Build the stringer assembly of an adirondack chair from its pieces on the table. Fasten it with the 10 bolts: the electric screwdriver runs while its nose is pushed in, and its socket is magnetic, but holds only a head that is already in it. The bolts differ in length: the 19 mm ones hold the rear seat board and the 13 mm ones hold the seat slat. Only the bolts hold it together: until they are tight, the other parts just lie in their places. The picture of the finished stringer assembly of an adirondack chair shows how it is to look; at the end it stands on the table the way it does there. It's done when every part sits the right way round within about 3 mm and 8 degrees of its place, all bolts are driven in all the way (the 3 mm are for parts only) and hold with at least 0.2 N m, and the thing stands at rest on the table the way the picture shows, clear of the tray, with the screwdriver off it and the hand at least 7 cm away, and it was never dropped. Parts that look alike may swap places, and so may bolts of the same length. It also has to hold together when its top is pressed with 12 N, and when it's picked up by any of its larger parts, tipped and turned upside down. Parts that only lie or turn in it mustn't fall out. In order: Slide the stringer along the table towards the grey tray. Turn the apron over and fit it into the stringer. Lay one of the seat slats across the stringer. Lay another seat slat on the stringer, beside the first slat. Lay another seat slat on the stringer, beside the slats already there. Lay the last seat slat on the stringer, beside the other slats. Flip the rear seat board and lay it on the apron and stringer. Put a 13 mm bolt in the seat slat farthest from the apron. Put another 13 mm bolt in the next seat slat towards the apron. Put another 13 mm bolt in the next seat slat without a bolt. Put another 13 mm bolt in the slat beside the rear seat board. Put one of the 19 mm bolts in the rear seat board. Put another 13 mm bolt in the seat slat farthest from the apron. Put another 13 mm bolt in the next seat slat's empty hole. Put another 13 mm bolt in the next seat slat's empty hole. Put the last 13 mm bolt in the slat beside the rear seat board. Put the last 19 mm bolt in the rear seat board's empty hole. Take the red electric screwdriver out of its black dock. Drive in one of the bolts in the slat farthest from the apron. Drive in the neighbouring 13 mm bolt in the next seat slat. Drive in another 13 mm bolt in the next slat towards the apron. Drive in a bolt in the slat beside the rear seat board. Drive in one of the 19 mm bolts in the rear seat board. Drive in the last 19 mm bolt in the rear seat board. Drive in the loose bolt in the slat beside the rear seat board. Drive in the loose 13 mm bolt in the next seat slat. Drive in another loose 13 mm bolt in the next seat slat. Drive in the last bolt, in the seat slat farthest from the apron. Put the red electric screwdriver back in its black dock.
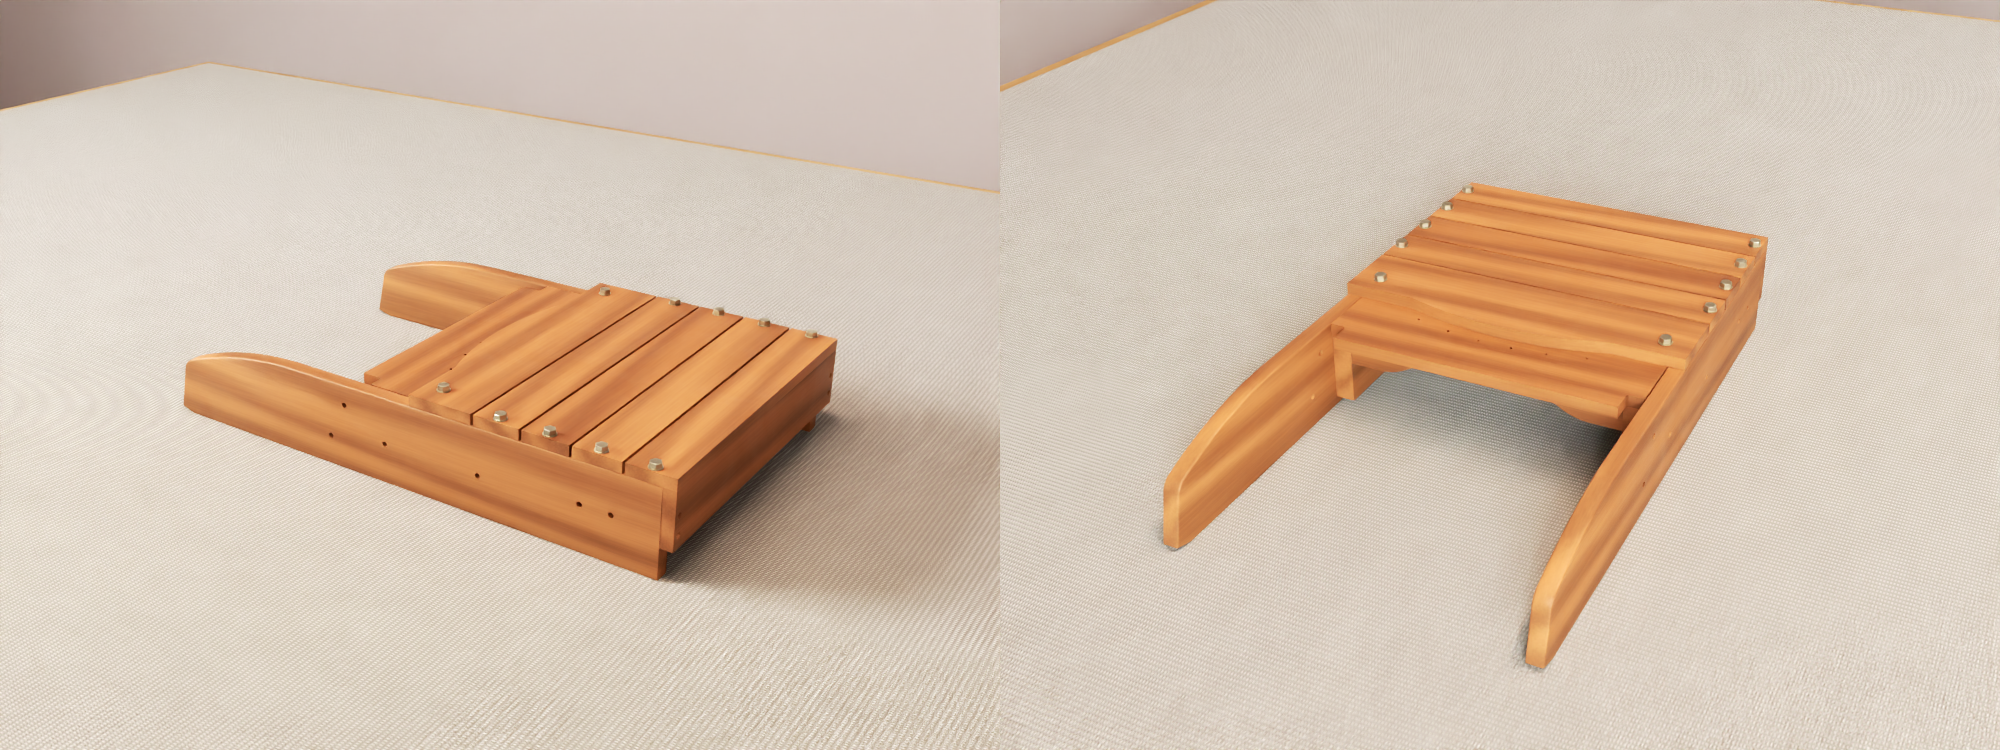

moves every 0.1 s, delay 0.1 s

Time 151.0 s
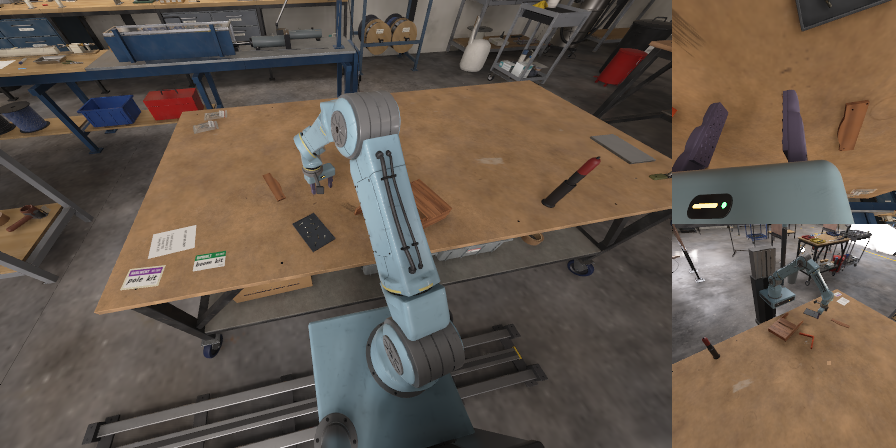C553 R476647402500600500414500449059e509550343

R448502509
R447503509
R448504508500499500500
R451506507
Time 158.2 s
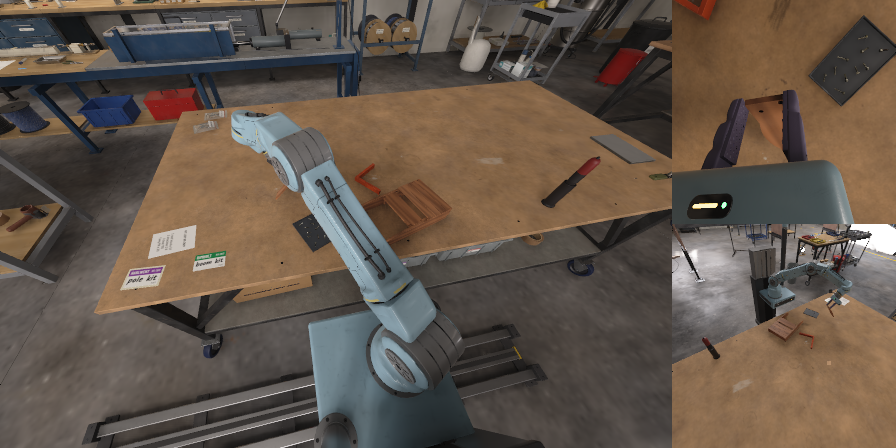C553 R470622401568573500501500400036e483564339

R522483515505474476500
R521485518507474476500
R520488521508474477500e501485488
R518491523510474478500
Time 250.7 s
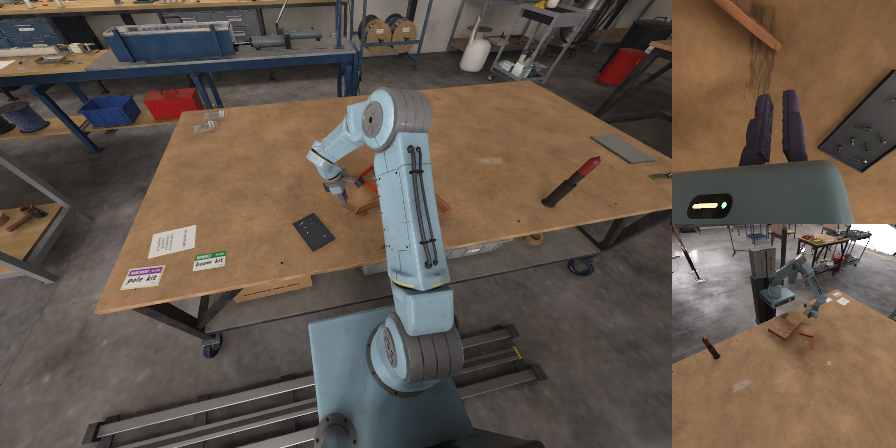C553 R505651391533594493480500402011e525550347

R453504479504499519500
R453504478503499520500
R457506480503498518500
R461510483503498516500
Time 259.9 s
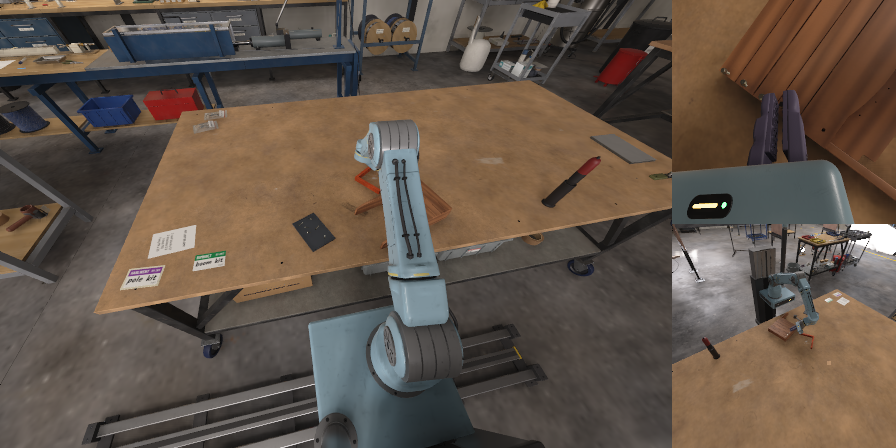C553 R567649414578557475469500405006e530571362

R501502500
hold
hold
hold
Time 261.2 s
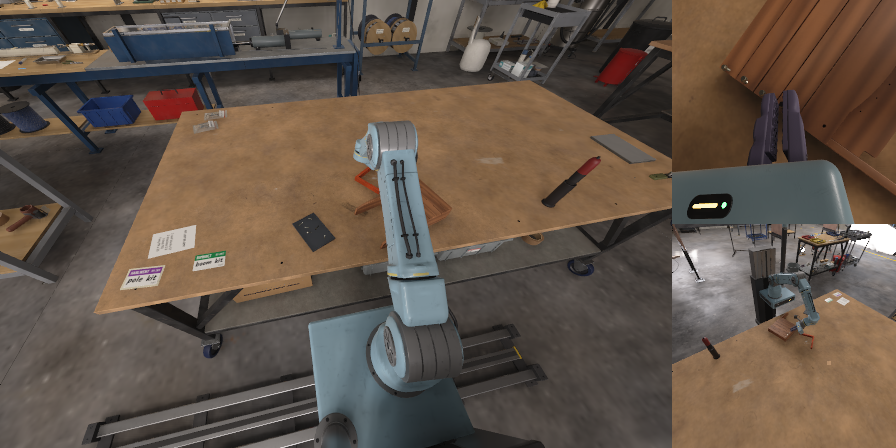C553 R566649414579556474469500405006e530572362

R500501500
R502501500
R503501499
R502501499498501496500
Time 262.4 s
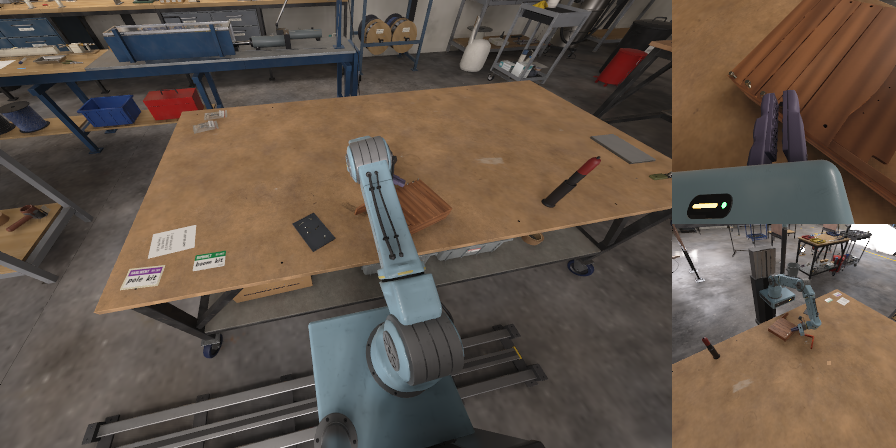C553 R565649415591529470469500405006e519584365

hold
hold
hold
R500500500500500500514
R500500500500500500505
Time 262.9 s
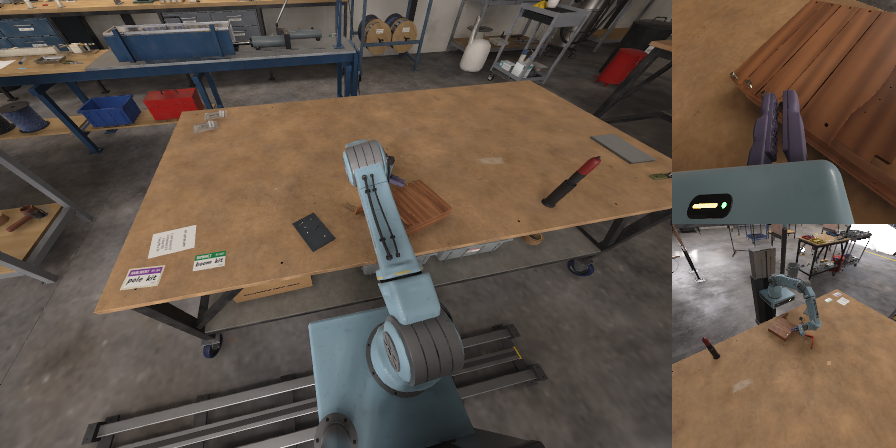C553 R565649415592525470469500405006e517587366

hold
R500498499
R499495499
R499490504
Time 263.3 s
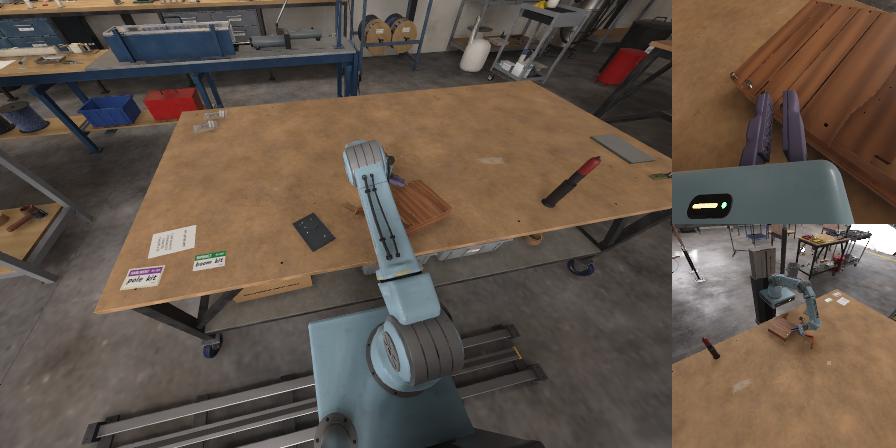C553 R565649415592525470469500405011e517586365

R500487511
R502489515
R503493516
R503497511
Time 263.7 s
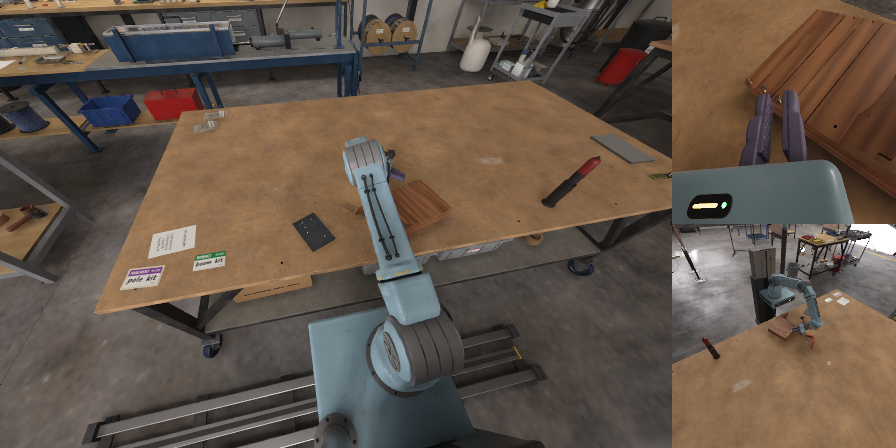C553 R565644419592525470469500405011e516587366

R502499505
hold
hold
hold
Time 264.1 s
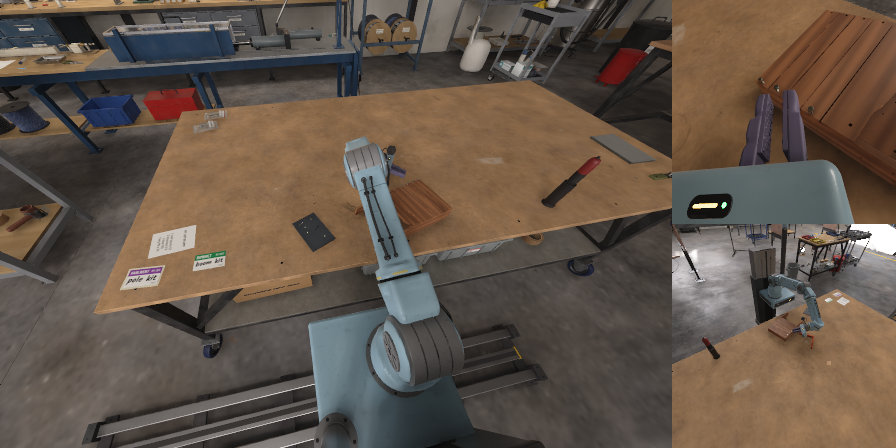C553 R566643422592525470469500405011e517590367

hold
hold
hold
hold
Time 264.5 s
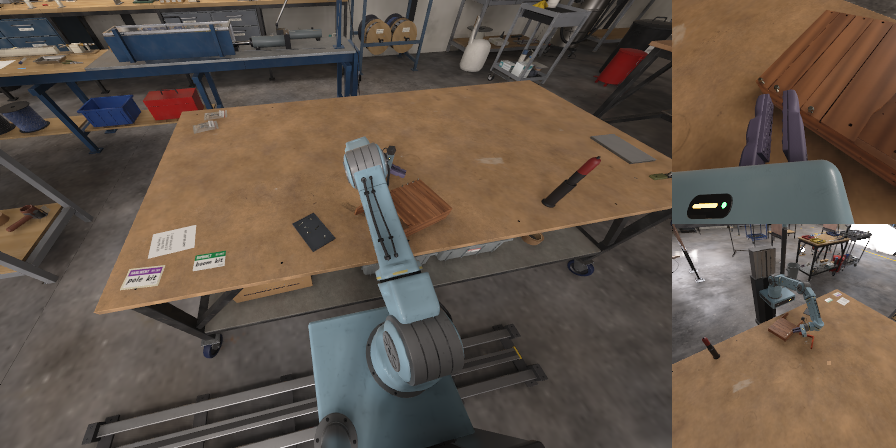C553 R566643422592525470469500405011e517590367

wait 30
R495501497501503502500
R484502491503509507500
R473502484505516512500
R464501478508521515500
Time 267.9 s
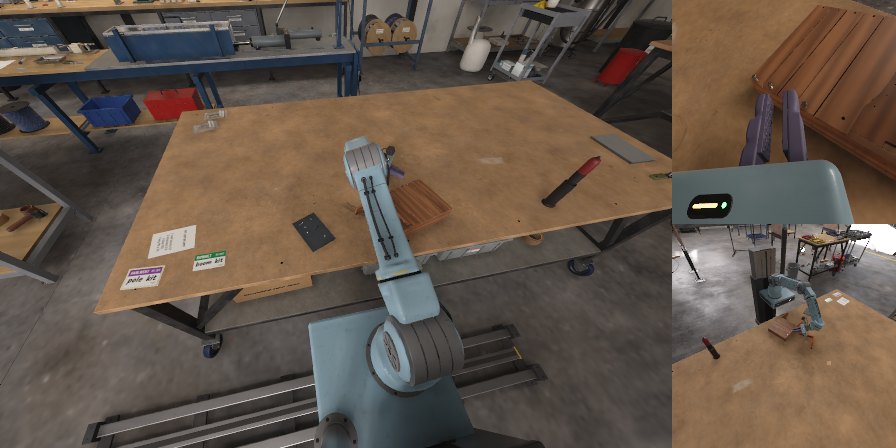C553 R563644420589530465463500407011e517589366

R459502475510525516500
R457504474512526516500e510478495
R457505476513526515500
R457504476514525513500
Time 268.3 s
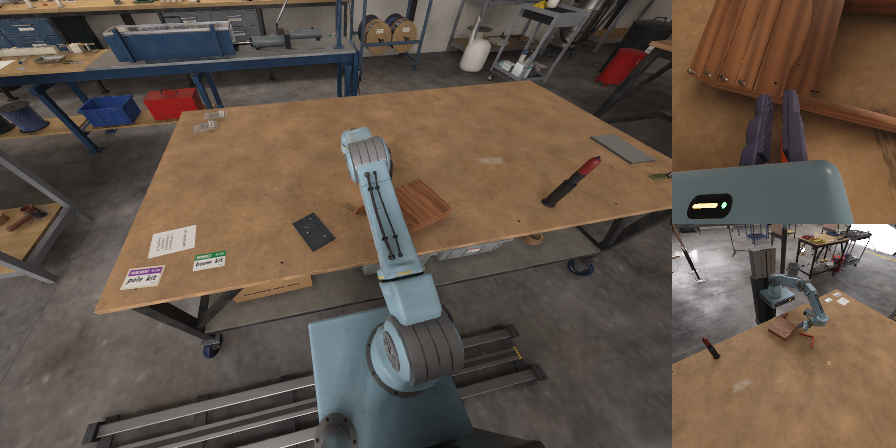C553 R548645411567551446438500422011e519582365

R456505476516525512500
R456504476517526511500
R456504477518527509500
R456505478519526507500
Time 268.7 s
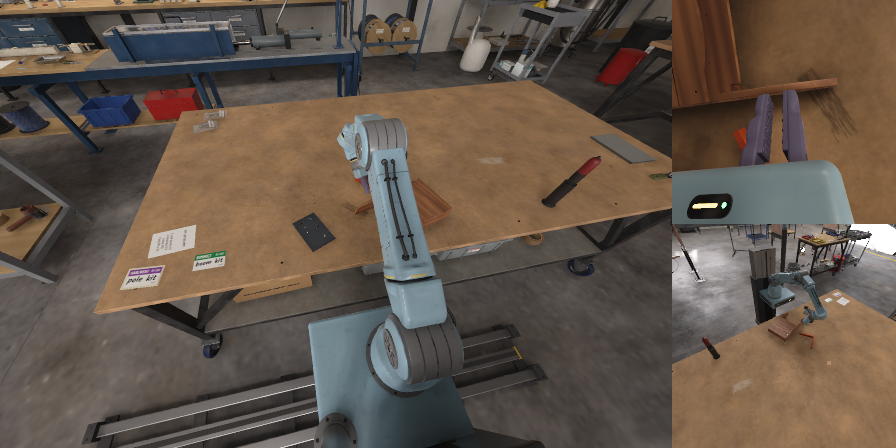C553 R530647401534574442414500450011e523567359

R456505478520526506500
R457505479520526504500
R458505480520526502500
R459506480520525500500
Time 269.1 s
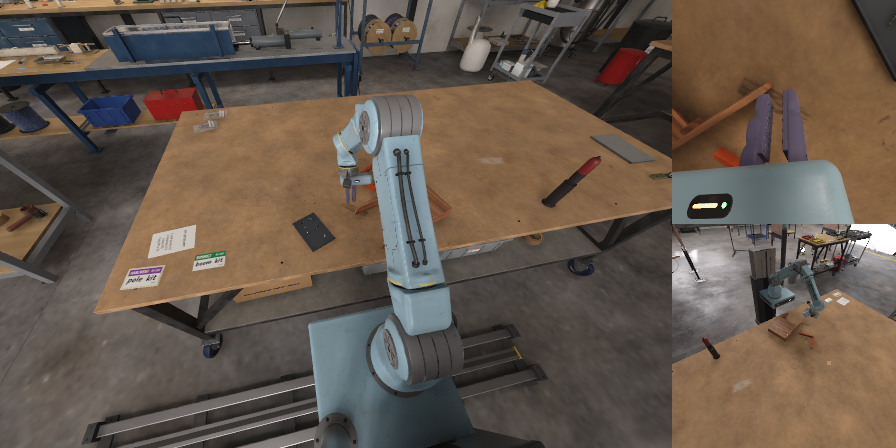C553 R511649391506590457401500486011e523552348

R460506480520525498500
R460507480519525496500
R463508481518524494500
R468511483516521494500
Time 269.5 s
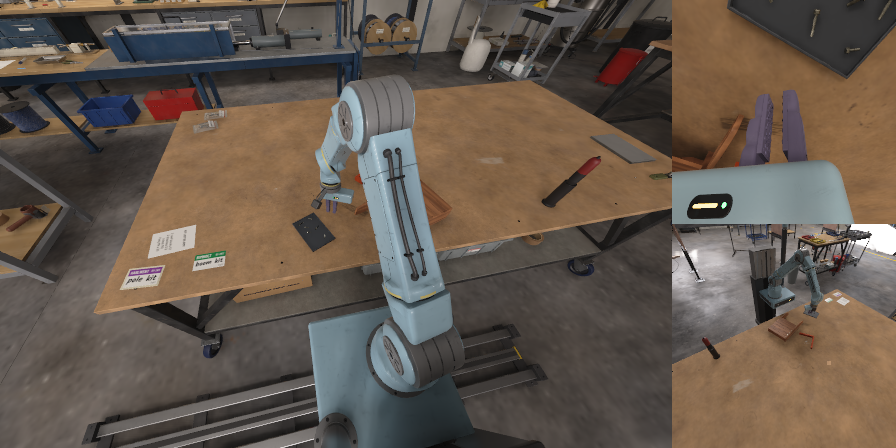C553 R491652381497599489404500529011e511541335

R477513487512516495500
R489515494
R498513499501502499500
R501507500
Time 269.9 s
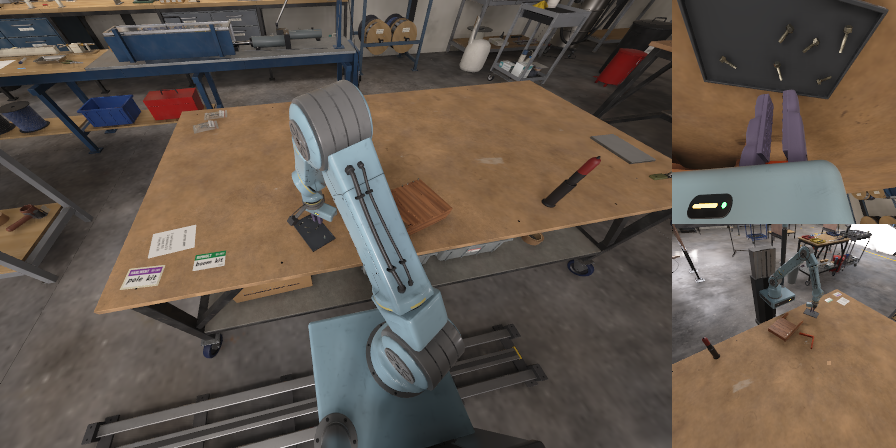C552 R481658376503600506413500550011e497541327

hold
hold
hold
hold
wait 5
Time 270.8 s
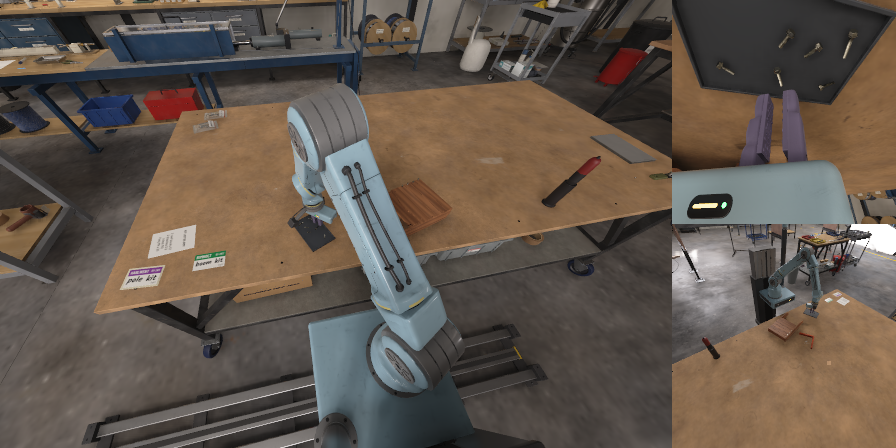C553 R481659375503600506413500550011e496542327

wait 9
R499502499
R495507493500502500500
R492512489500503500500
R493512491
R497509496500501500500
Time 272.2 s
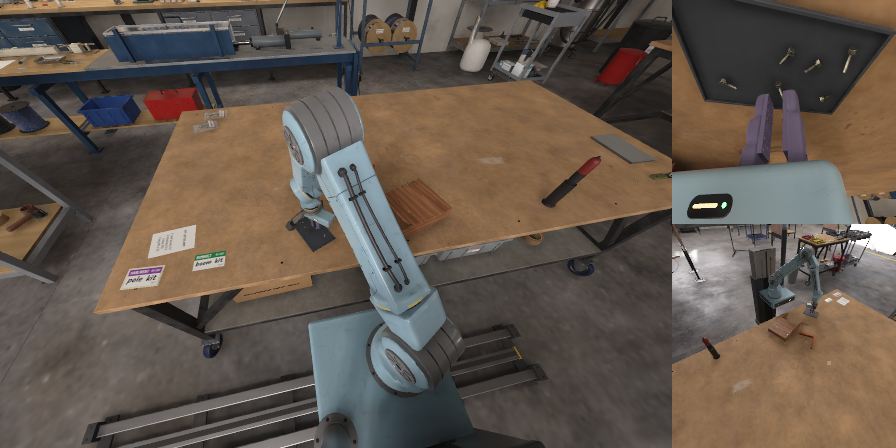C553 R479662373504600506415500552011e493544327

R499506498
R499504500
R500503500
R500502500
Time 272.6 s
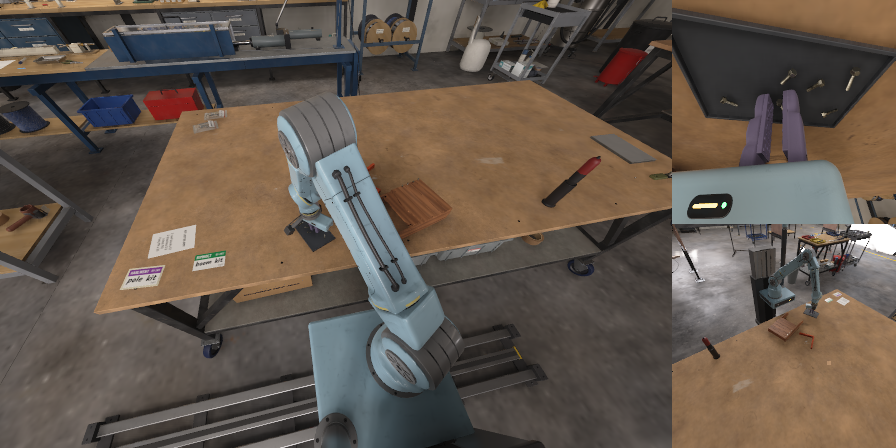C553 R478665372504600506415500553011e492545328

R500501500
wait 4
R501500499
R502500498500500500494
R501500498500500500489
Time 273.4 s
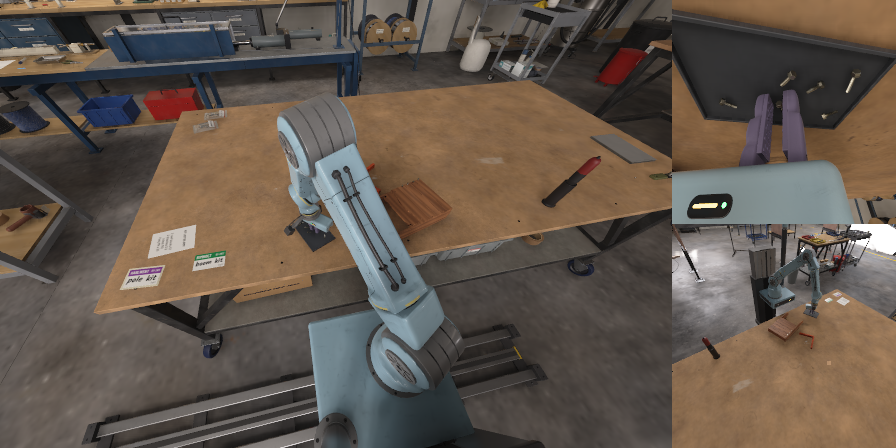C553 R479666372504600506415500553011e492545328

hold
hold
hold
hold
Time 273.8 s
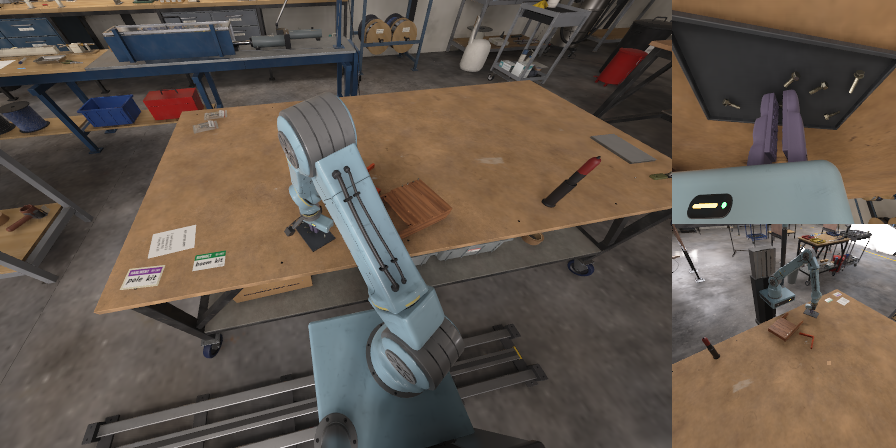C553 R479666371504600506415500553006e492545328

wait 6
R501491501
R502480502499499501500
R511473506496492503500
R522474512491484504500
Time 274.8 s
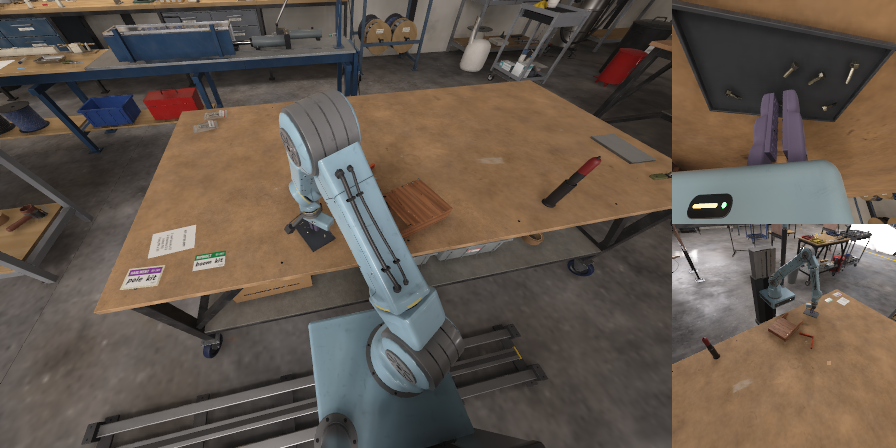C553 R479661372503600505415500552006e494543326

R531478516487479505500
R537482518484475505500
R541486519483473504500
R542489519483473503500
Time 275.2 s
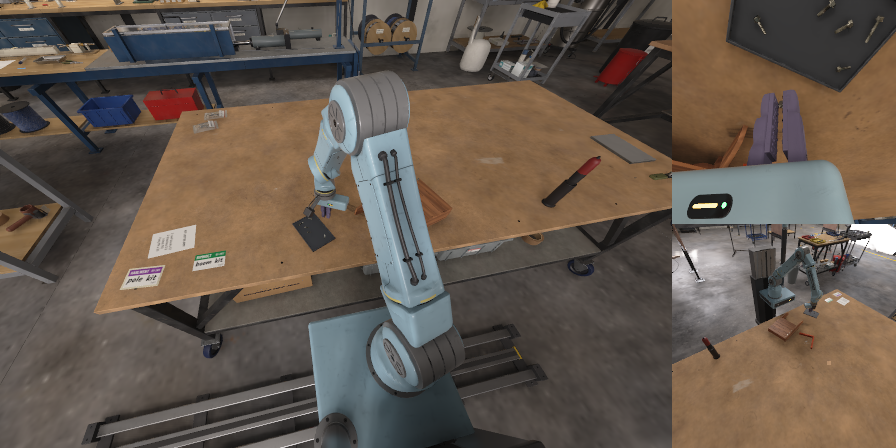C553 R489652377498600491405501530006e513540334

R542491520482473501500
R544492522482472499500
R544492523482471497500
R543493521483472494500
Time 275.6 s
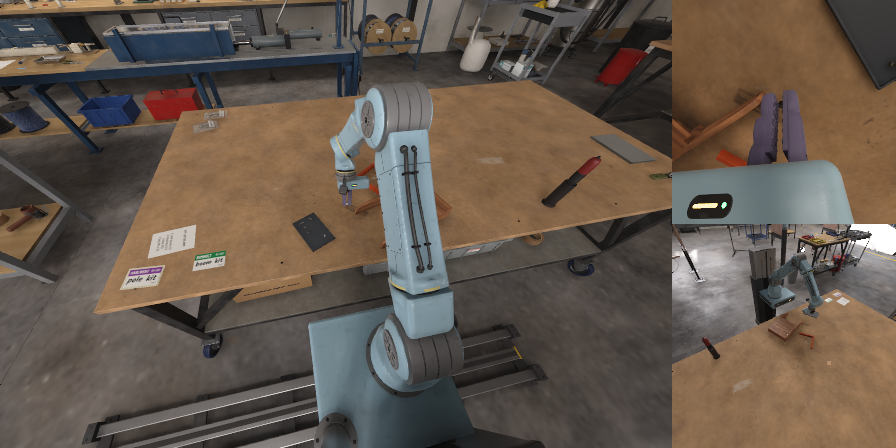C553 R510647387506593462401500484006e524548345

R544494521484472492500
R545494522484472491500
R546494523485472490500
R545494523487471488500
